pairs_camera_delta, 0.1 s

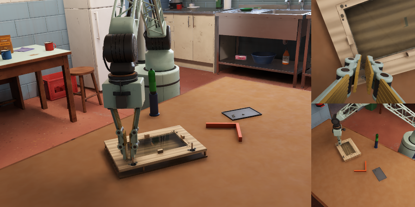R -88 157 1066, 5 95 31, 100 -2 -9, 11. Base. Camera 574, -5 -94 -35

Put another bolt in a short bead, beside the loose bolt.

position x=+0 y=-9 z=-4
